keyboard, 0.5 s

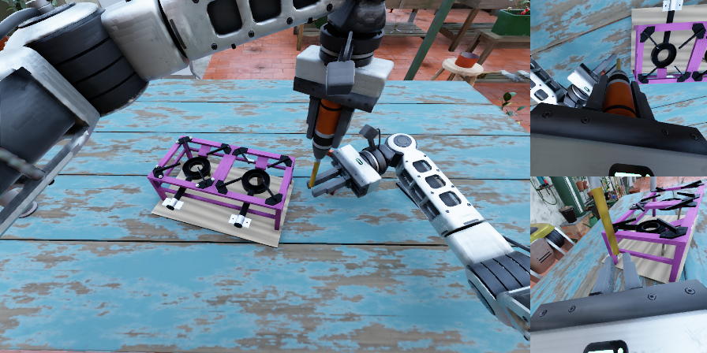R 110 380 288, -91 22 -34, -35 1 94, 15. L 99 230 284, 1 100 0, -85 0 53, 34. Base. Head 0 50. Camera 471, 0 77 64, 100 0 0

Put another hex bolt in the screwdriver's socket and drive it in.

R> d12 r1 w4 i2 q1 l1 x6 L> a7 r13 w1 x10
